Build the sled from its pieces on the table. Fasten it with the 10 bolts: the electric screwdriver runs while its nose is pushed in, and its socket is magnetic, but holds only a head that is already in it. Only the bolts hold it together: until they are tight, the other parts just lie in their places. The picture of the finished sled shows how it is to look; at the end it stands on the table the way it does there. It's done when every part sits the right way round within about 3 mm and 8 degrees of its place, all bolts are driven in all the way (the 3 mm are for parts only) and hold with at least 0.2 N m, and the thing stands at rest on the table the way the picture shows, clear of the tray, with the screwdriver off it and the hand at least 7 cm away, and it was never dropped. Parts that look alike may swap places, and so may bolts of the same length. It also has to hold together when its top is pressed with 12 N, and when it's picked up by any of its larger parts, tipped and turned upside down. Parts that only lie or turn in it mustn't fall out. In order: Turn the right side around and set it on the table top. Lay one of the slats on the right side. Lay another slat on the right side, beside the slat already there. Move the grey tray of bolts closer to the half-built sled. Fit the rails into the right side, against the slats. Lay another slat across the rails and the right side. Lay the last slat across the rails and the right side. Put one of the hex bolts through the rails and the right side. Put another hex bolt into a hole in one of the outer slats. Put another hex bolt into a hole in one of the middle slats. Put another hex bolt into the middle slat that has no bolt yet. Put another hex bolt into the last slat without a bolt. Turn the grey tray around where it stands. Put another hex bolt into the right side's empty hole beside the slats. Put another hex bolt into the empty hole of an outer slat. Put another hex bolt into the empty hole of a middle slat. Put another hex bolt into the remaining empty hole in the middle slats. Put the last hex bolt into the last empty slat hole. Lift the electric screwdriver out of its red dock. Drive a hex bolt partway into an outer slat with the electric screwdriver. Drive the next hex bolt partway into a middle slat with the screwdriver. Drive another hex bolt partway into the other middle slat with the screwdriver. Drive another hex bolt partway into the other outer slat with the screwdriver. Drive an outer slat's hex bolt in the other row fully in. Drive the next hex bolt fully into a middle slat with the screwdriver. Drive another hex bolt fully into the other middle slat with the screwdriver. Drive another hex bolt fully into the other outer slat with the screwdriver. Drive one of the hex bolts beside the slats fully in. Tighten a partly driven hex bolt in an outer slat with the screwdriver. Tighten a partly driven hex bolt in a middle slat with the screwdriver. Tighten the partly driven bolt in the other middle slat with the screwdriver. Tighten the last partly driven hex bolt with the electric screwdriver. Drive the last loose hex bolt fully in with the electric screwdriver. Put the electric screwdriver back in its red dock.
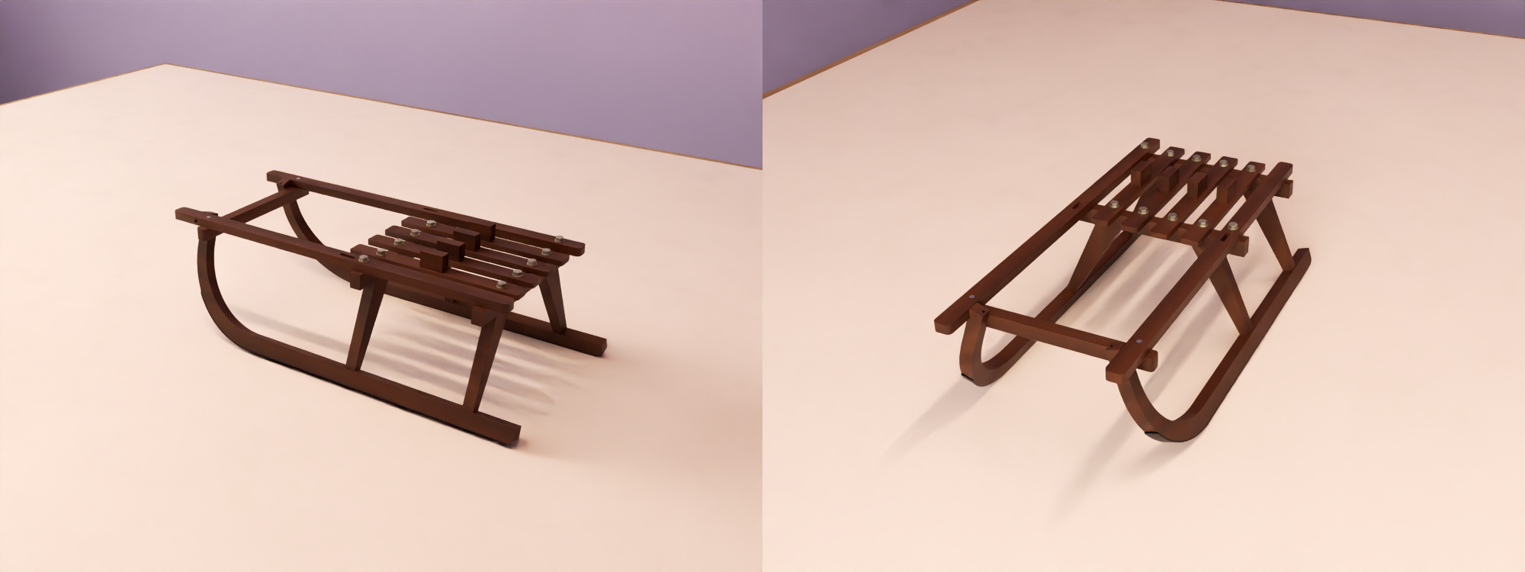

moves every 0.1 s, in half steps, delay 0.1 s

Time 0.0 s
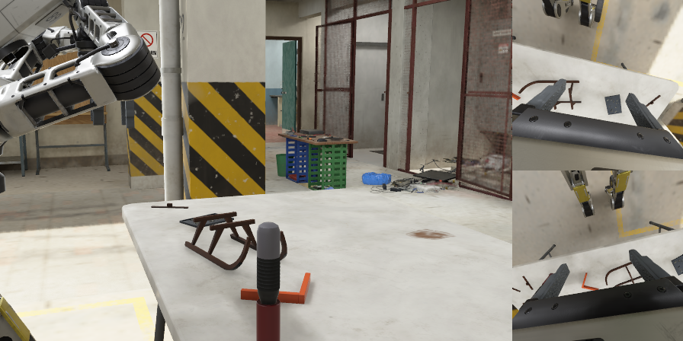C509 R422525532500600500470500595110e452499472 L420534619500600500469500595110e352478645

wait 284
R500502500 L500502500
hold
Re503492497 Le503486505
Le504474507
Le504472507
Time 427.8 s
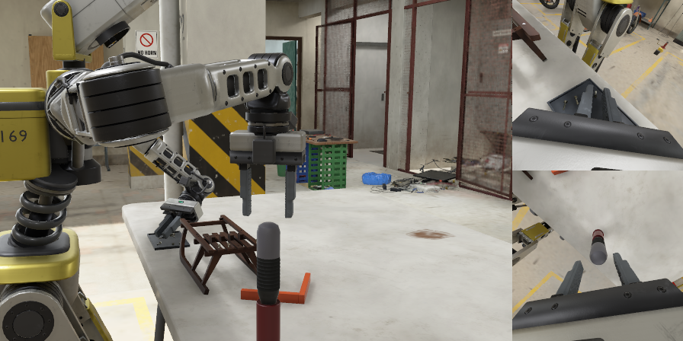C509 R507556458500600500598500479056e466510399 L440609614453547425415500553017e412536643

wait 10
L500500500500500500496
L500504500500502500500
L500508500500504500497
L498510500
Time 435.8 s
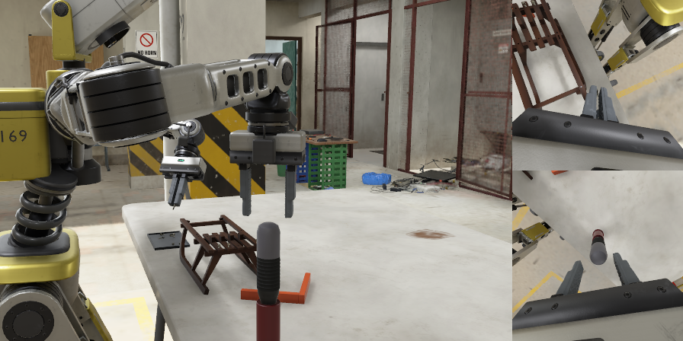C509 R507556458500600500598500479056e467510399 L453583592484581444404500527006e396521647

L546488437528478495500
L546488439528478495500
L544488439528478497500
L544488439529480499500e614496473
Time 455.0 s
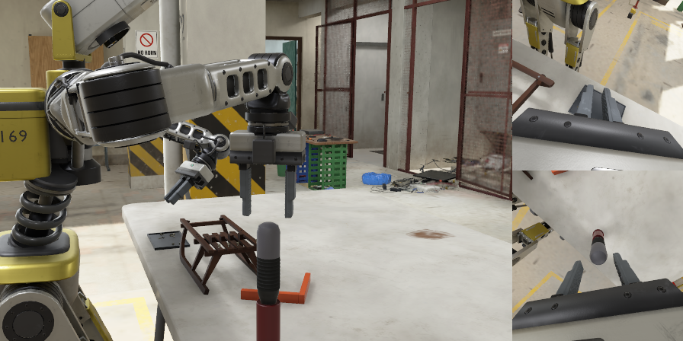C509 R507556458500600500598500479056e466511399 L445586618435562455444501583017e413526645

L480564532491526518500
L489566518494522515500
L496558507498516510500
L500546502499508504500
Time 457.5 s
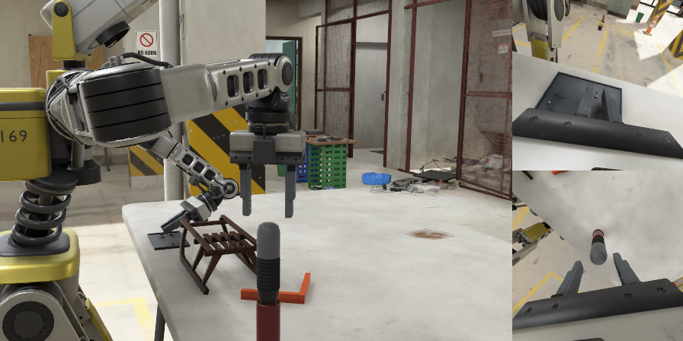C509 R507556458500600500598500479056e466510399 L440609626418547467463500593017e427540638

L500508502500506500500e511498497
L500510500
L500510500
L498510500
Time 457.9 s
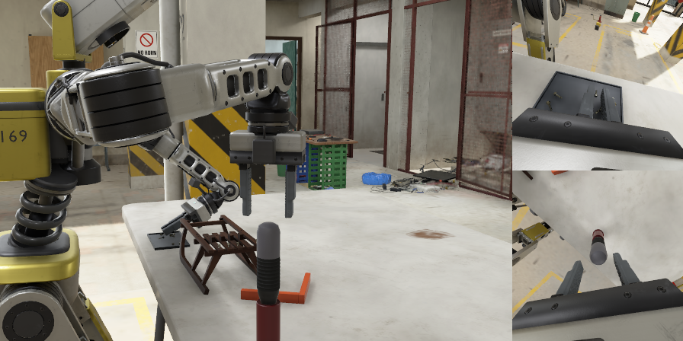C509 R507556458500600500598500479056e466510399 L440610627417547470466500594013e429540637

L496510499500500500503
L496508499
L498506500500500500495
L498504500
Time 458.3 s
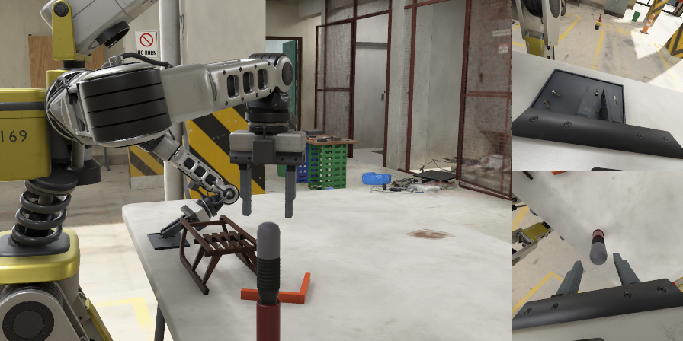C509 R507556458500600500598500479056e466510399 L439612626417547470466500594016e429541637

L498504500
L498504500
L500500500
hold
hold
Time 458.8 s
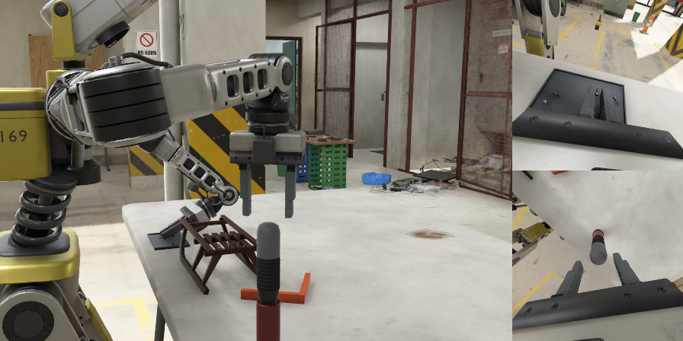C509 R507556458500600500598500479056e466510399 L439613626417547470466500594011e429541637

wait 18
L500500500500500500497
L500502500
L500502500500500500497
hold
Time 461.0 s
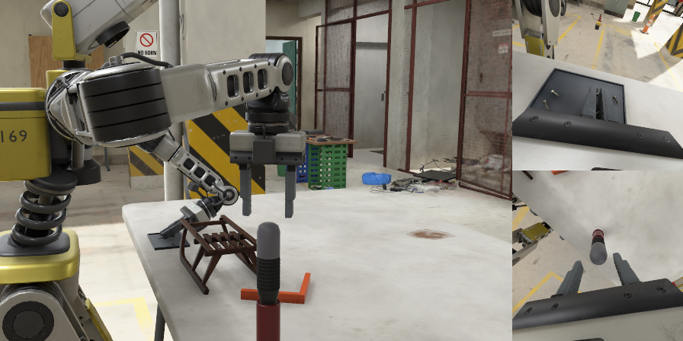C509 R507556458500600500598500479056e466510399 L439613626417547470466500594007e429541637

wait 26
L500500500
L500486500
L500468498500498498500
L503444497504490491500
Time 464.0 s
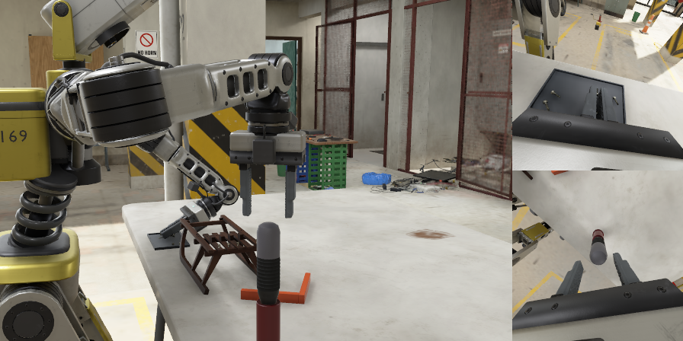C509 R508556458500600500598500479056e466511399 L439612626417547470466500594006e429541637

L506424493506484485500
L511416482509478482500
L518418469511476480500
L528432455512474478500
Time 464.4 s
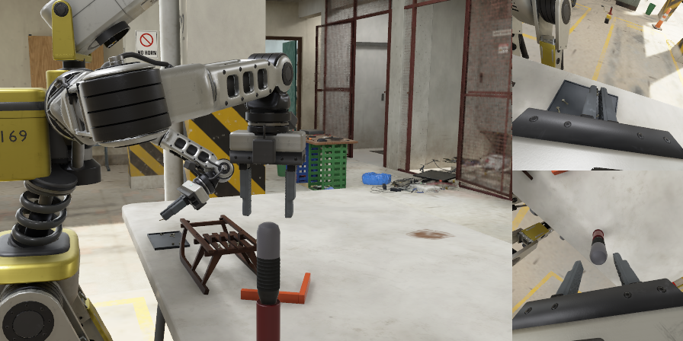C509 R507556458500600500598500479056e466510399 L440596624426557464456500590006e418531644

L536450445512474478500
L540466440513474481500
L543478436513474481500
L543486436515474481500
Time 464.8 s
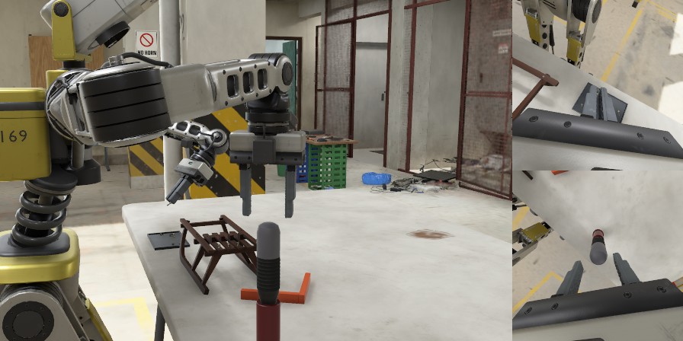C509 R507556458500600500598500479056e466510399 L448584613444572458440500580006e410524646

L542490438517474482500e506488501
L542492438516476483500
L540492438516476483500
L542492440518474484500
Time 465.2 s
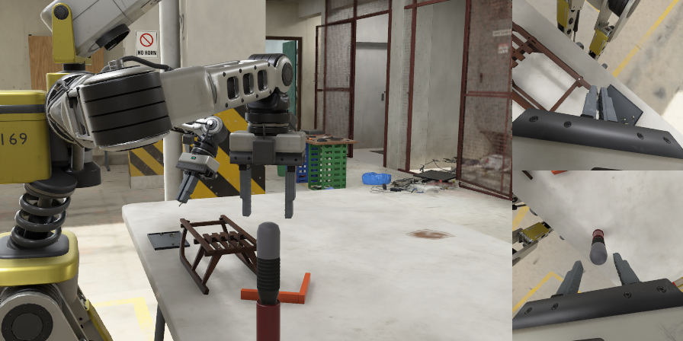C509 R507556458500600500598500479056e467512399 L457582599463583459426500567006e411522646

L541492442520474484500
L542490440520474486500
L542488440522474487500
L542488440522474487500
